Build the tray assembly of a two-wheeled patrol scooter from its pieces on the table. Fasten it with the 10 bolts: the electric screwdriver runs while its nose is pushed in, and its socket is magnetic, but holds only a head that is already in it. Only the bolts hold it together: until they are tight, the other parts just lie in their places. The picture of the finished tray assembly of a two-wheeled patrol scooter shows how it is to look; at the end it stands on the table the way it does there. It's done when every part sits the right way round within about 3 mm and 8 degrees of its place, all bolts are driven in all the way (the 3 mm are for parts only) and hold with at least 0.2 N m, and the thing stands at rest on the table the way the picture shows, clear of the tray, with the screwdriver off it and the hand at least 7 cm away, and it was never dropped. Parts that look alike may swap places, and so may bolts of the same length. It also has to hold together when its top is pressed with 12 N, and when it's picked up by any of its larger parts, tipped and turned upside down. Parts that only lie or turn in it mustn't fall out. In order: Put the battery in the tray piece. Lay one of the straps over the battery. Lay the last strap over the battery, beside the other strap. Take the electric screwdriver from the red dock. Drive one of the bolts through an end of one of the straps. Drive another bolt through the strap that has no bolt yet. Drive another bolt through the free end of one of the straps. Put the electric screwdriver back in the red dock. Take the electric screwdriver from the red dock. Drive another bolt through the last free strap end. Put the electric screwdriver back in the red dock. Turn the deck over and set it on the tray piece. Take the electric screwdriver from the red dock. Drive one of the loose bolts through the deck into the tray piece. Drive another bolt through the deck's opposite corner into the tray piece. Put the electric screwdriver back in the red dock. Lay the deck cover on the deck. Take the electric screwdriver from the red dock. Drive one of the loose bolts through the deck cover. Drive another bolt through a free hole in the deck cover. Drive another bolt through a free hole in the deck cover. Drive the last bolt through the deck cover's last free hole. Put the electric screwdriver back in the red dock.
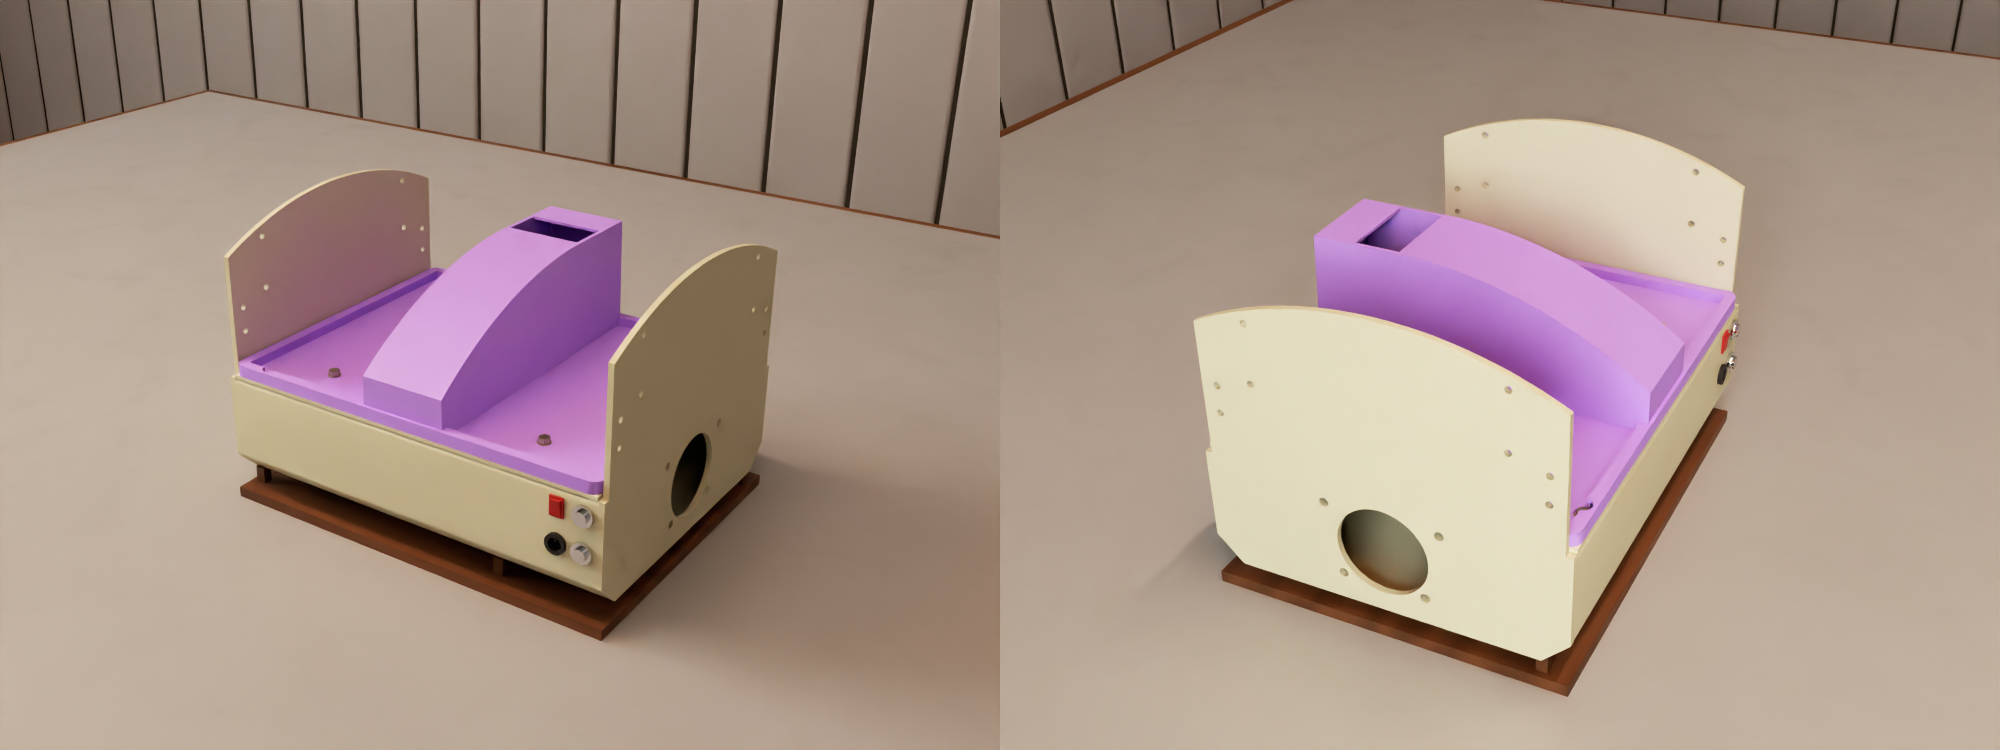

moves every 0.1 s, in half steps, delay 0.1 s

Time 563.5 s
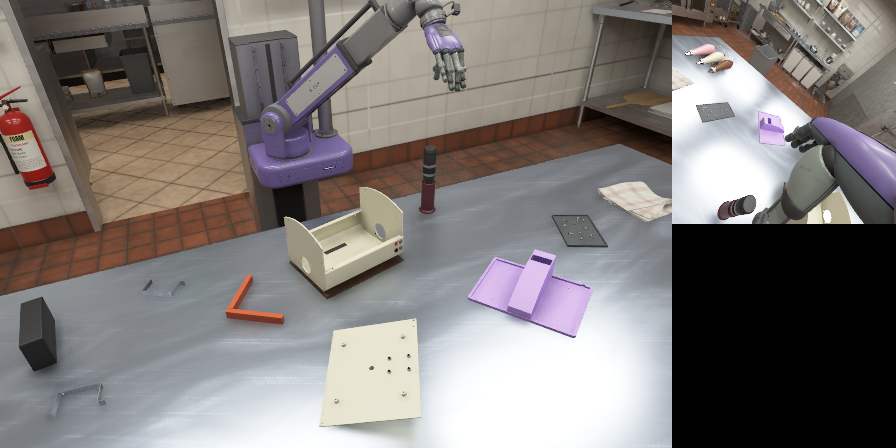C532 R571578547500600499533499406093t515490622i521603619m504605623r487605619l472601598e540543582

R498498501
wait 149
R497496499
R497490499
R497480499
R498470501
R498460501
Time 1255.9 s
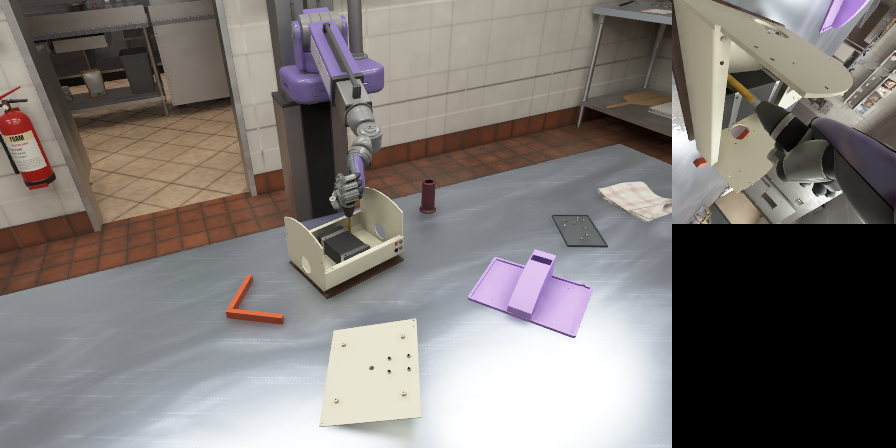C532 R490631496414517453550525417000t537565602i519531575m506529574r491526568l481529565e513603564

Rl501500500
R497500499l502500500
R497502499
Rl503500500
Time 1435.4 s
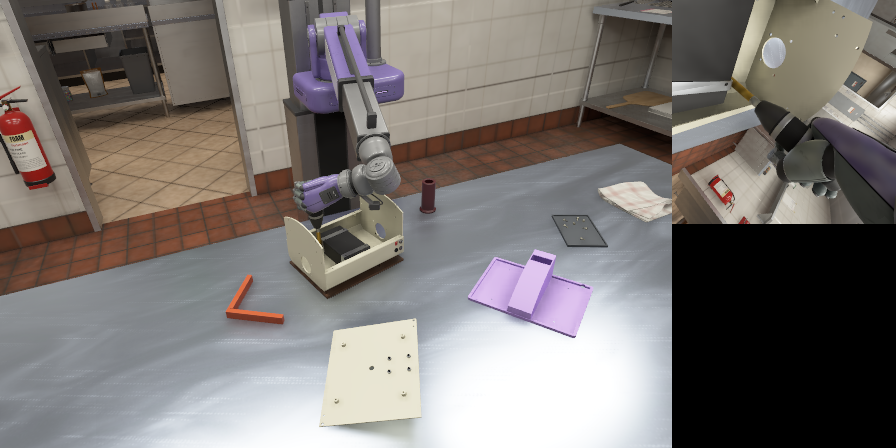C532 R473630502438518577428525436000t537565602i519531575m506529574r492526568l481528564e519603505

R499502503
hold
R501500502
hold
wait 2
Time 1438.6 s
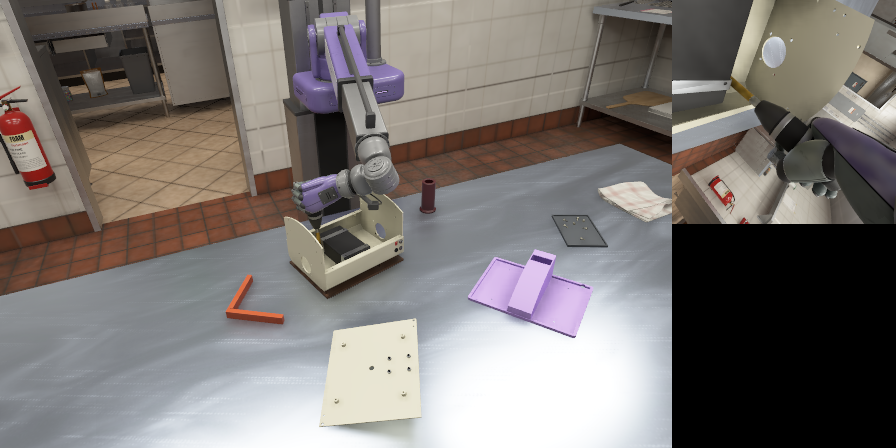C532 R472630501438519577428526436000t537565602i519531575m505529574r492526568l481528564e518603505

Ri500499477r499503484
R499500503
hold
Rm500500499
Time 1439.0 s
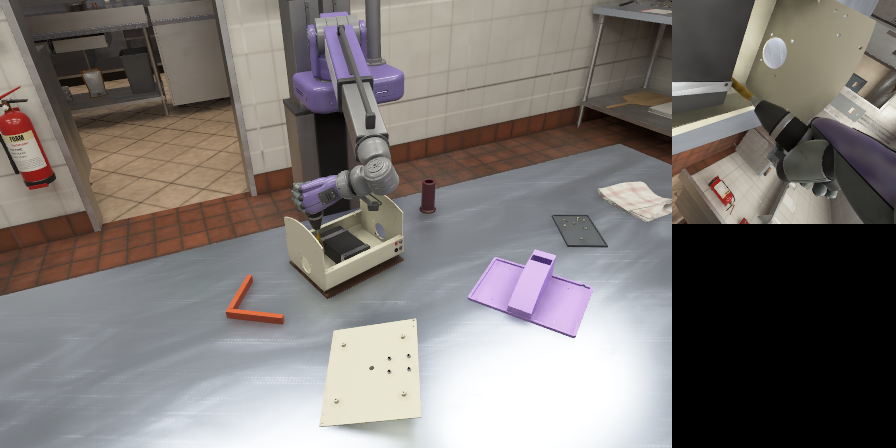C532 R472631502438519576428526436000t537565602i519531575m505529574r491526568l481528564e518603505

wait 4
Rm501499498
hold
hold
Rm500500499
R498496501
R500494500
R504492501
R506494500r500503484
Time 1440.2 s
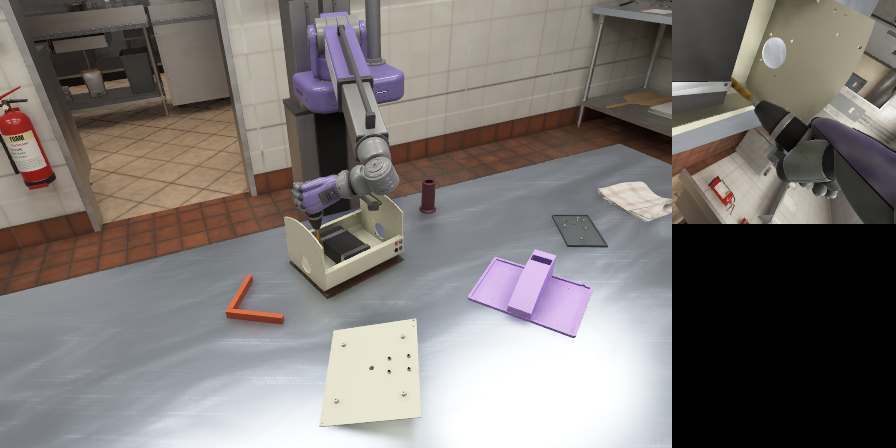C532 R473630501438519577428526436000t537565602i519531575m506529574r491526568l481528564e519603505

Ri501499477
hold
hold
hold
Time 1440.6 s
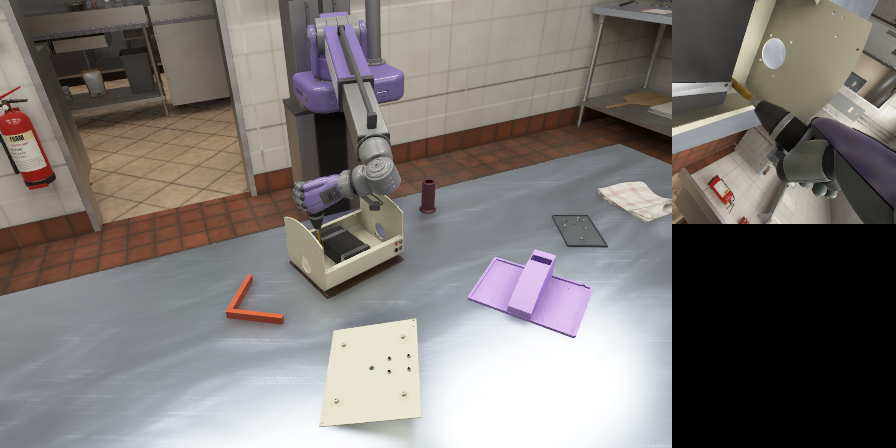C532 R473630501438518577428526436000t537565602i519531575m506529574r492526568l481528564e519603504

Rm499500499
hold
hold
hold
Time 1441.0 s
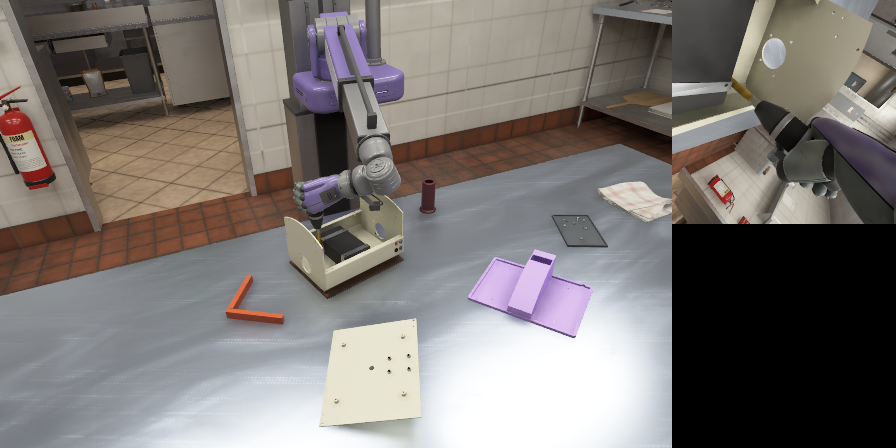C532 R473630501438518577428526436000t537565602i519531575m505529574r492526568l481528564e519603504

R501498502
R501500502
Rm501500499
R500502500
hold
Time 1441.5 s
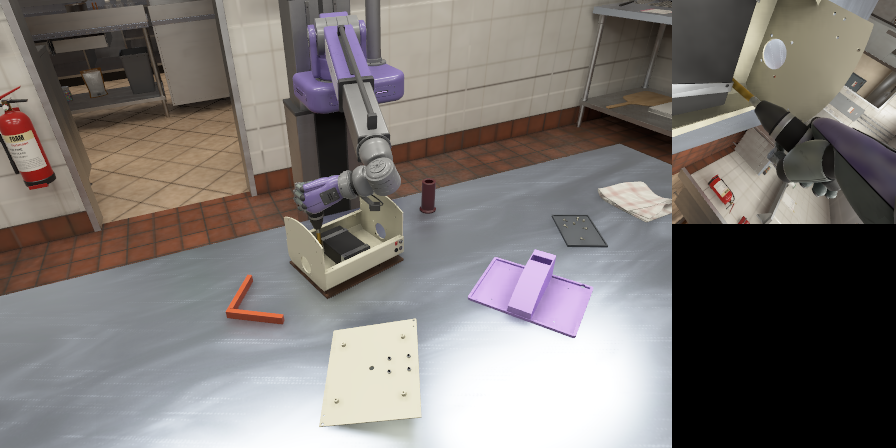C532 R473630501438518577428525436000t537565602i519531575m505529574r492526568l481528564e519603504

Rm500501499
hold
Rr500503485
hold
hold
Rm500500499
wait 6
R501498502i500499477
R501492502m500499499
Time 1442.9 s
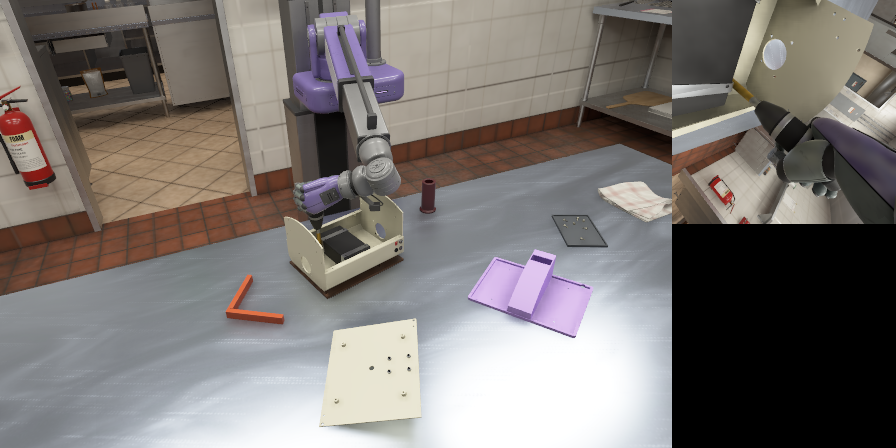C532 R473630501438518577428525436000t537565602i519531575m505529574r492526568l481528564e519603505

R499490503
R497492503
R496496506
hold
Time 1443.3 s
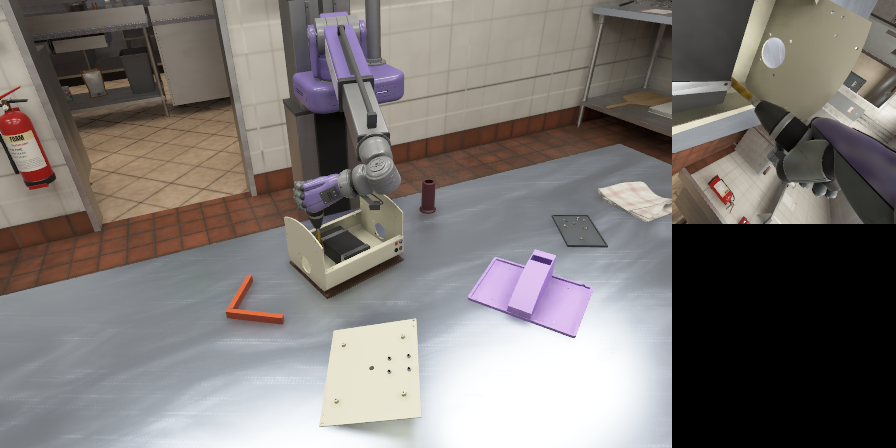C532 R473630502438518577428525436000t537565602i519531575m505528574r492526568l481528564e519602505

hold
hold
Rm500500498
hold
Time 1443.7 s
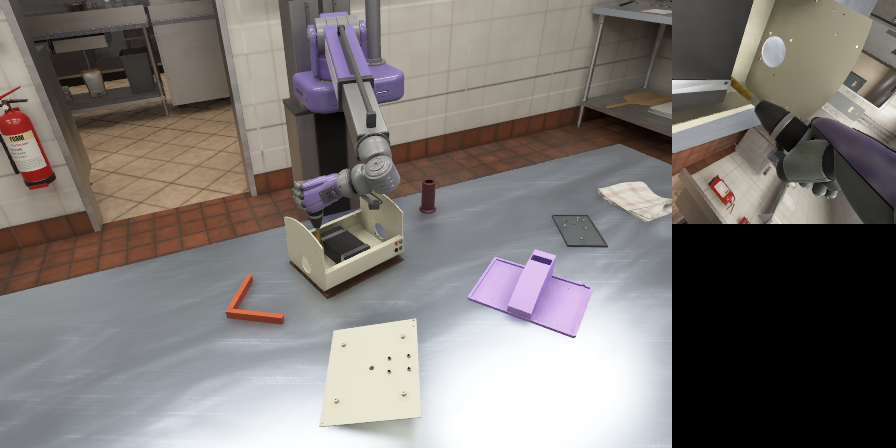C532 R473630502438519577428526436000t537565602i519531575m505528574r492526568l481528564e519602505

hold
Rr499503485
hold
Rt496510494
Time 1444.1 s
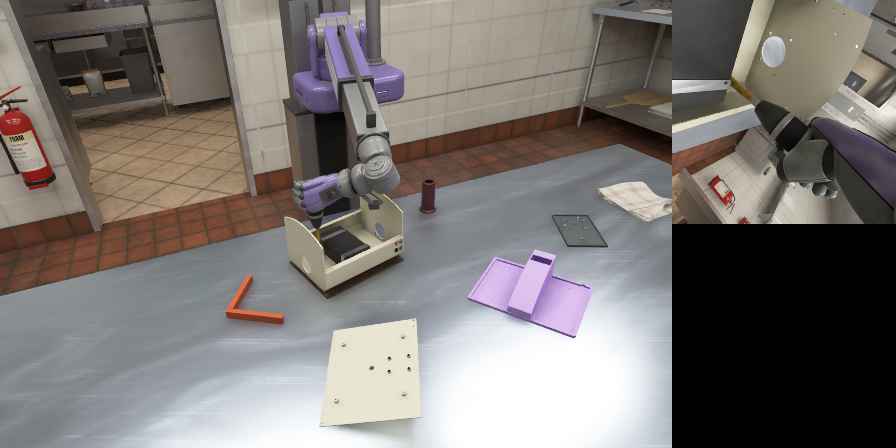C532 R473630502438519577428525436000t537565602i519531575m505529574r492526568l481528564e519602505

R499500503
Rm500501499
R499502503
Ri501499477
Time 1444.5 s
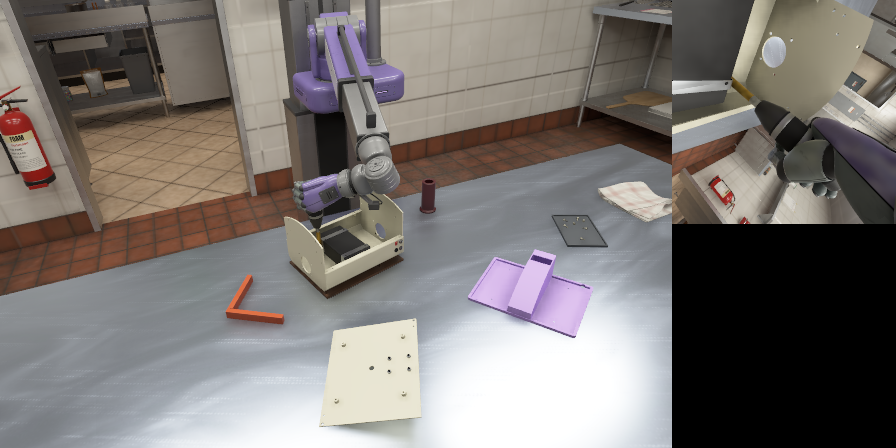C532 R473630502438519577428525436000t536565602i519531575m505529574r491526569l481528564e519603505

R499500503
R499500503t497510494
hold
Rr500503484
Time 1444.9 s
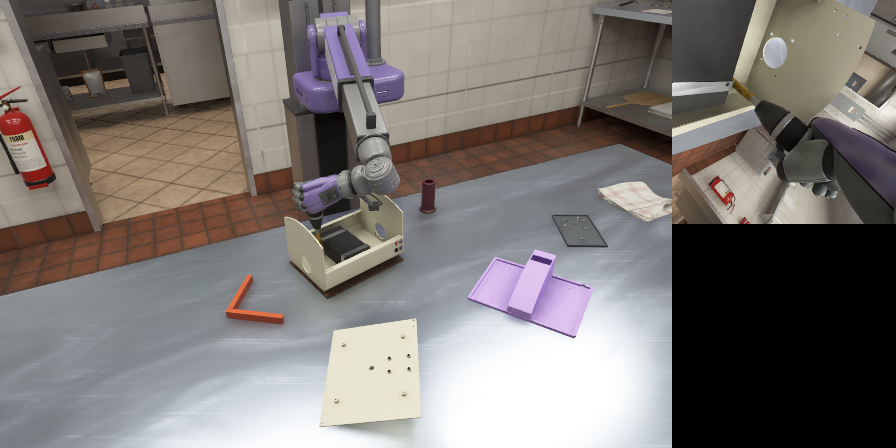C532 R473631502438519577428525436000t536565602i519531575m505529574r491526569l481528564e519603505

Rm501500499
hold
Rt498510493
Rm500499498
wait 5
R500496500m499500499
R500492500
R499492496
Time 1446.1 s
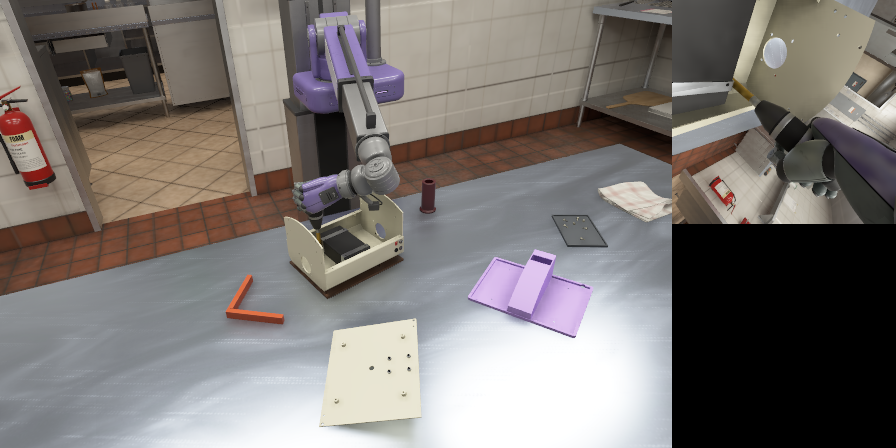C532 R473630502438519577428526436000t537565602i519531575m505529574r492526568l481528564e519603505

R497494497
hold
hold
R500498500
hold
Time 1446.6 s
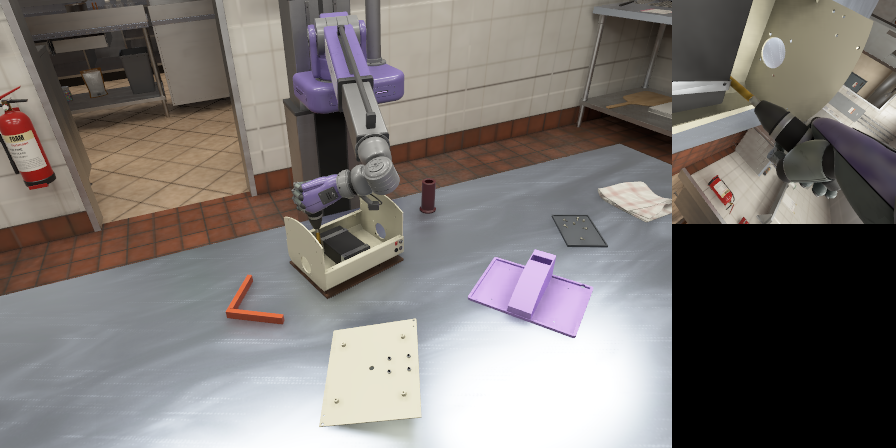C532 R472630501438518577428526436000t537565602i519531575m505529574r492526568l481528564e519603504

Rm501500499
Ri500499477
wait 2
Rr499502484
hold
R498500501
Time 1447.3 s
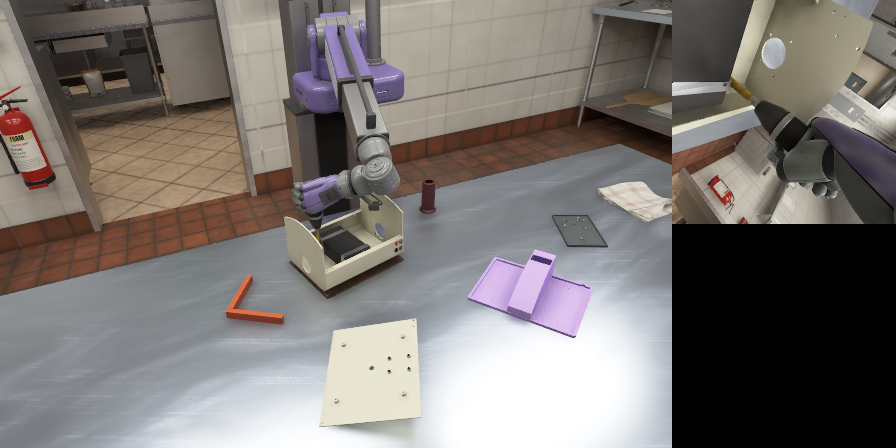C532 R473630501438518577428526436000t537565602i519531575m506529574r491526568l481528564e519603504

R498502501t497510494
hold
R499500503
hold
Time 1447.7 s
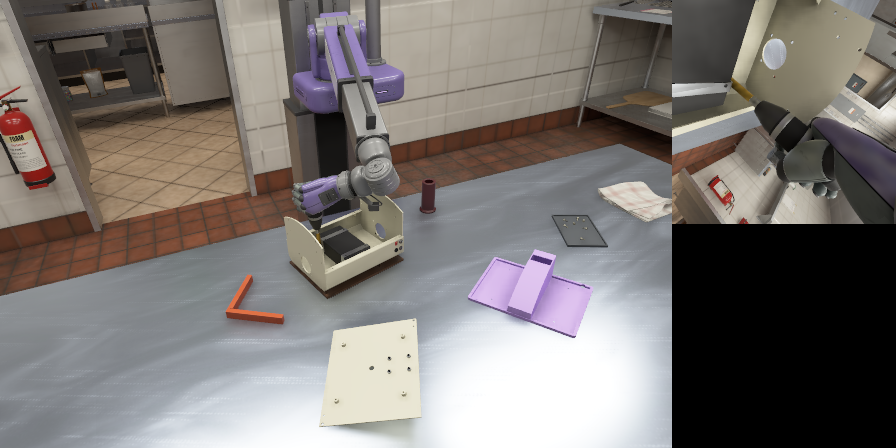C532 R472630501438518576428526436000t537565602i519531575m506529574r491526568l481528564e519603504

hold
Rm499501499
R500498500r500503484
hold
Rm500500499
Rt496510494
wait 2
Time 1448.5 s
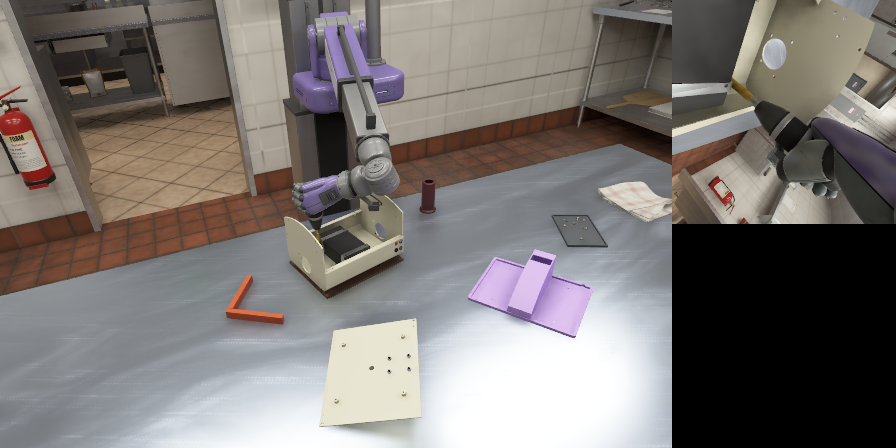C532 R472630501438518577428526436000t536565602i519531575m506529574r492526568l481528564e519603504

hold
Ri501499477m501500499
hold
Rm501499499
R499500503
hold
R501502502t497510494
R501502502m500500498
R499504503t498510493
hold
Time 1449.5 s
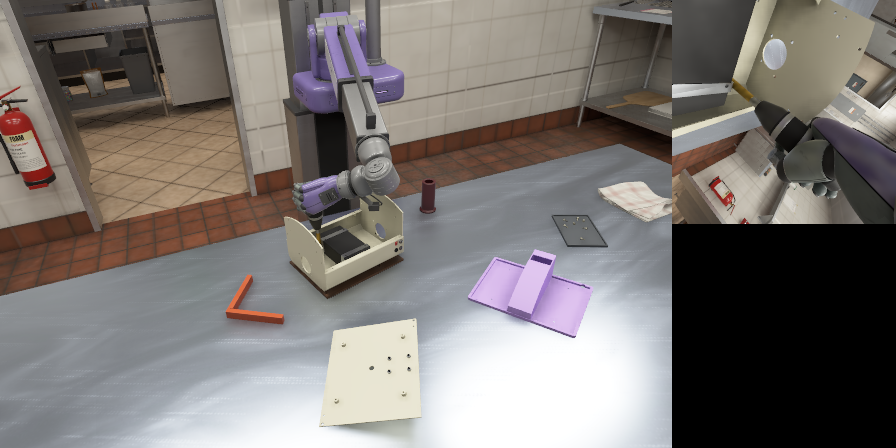C532 R473631501438519576428526436000t536565603i519531575m506529574r492526568l481528564e519603505

hold
R500500500m499500499
hold
hold
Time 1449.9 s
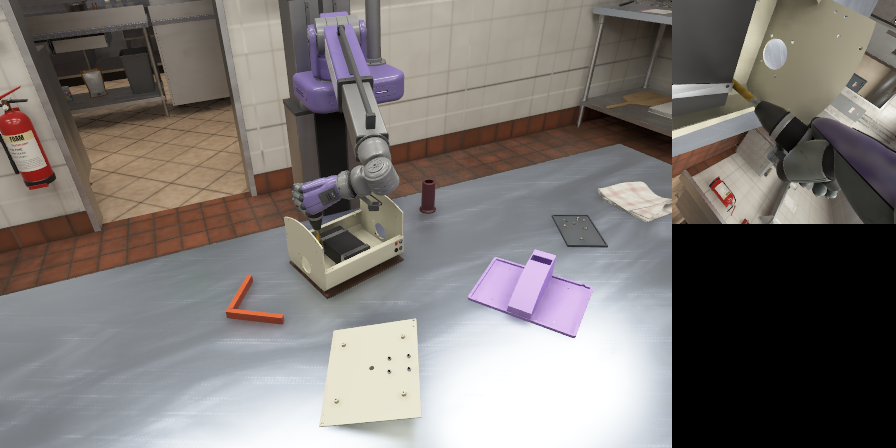C532 R472631501438519576428526436000t537565602i519531575m505529574r492526568l481528564e519603505

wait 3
Rm501500499
hold
R498502501
hold
hold
R500504500
hold
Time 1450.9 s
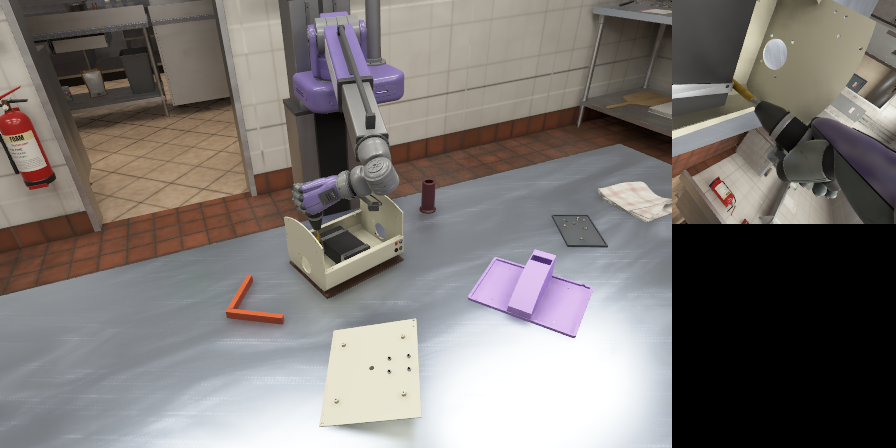C532 R472631501438519576428526435000t537565602i519531575m506529574r492526568l481528564e518603505

R501502502
hold
R500502500
hold
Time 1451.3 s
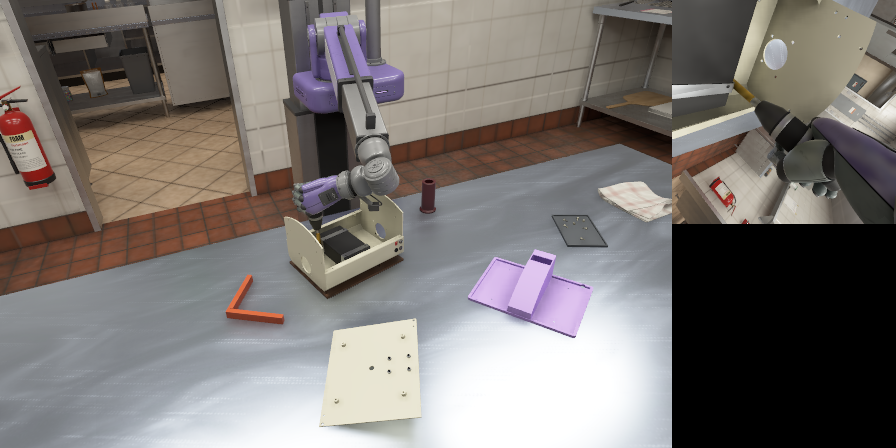C532 R472631502438520576428526435000t537565602i519531575m506529574r492526568l481528564e518603505

hold
Rm499500499
R498504501
hold
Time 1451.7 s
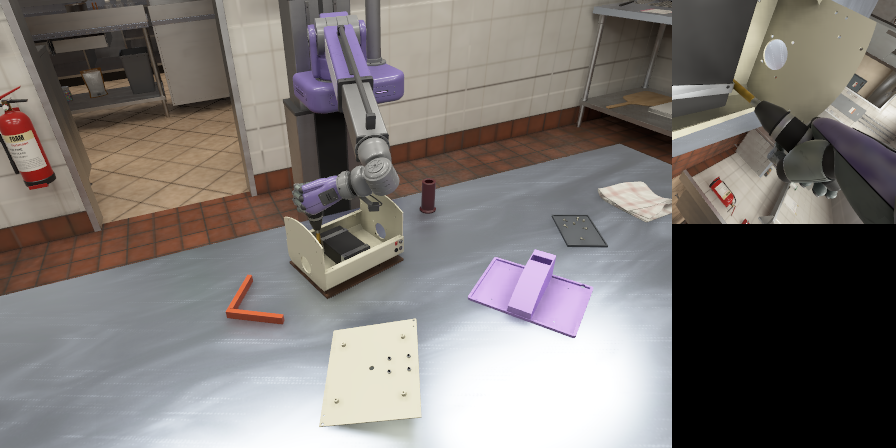C532 R472631501438520576428526435000t537565602i519531575m505529574r492526568l481528564e518603505

hold
R500502500r500503484
hold
Rt497510494m501500499
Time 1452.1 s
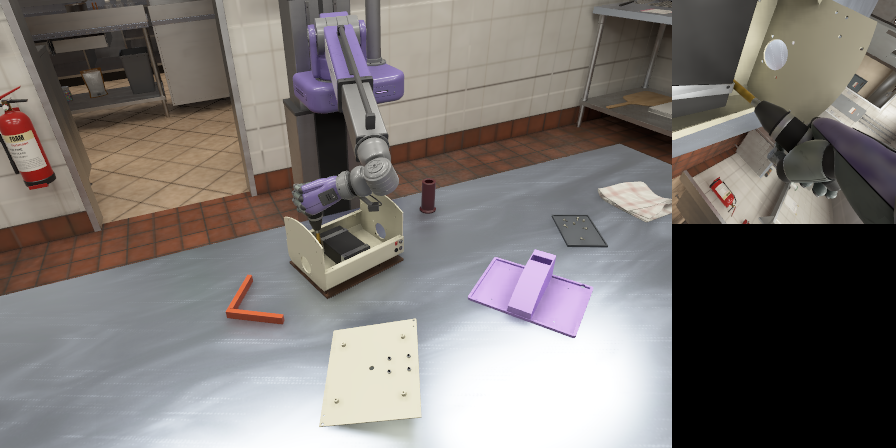C532 R472631502439520576428526435000t537565602i519531575m505529574r492526568l481528564e518603505

hold
hold
hold
R500504500
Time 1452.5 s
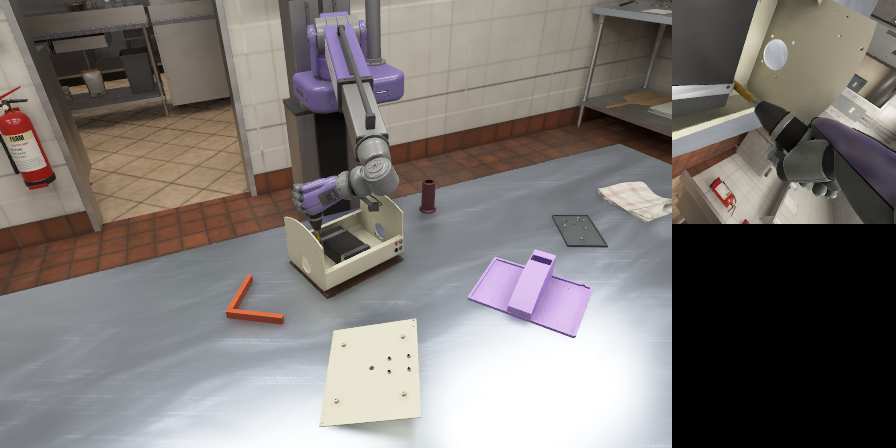C532 R472631502438520576428526435000t537565602i519531575m506529574r492526568l481528564e518603505

hold
hold
hold
hold
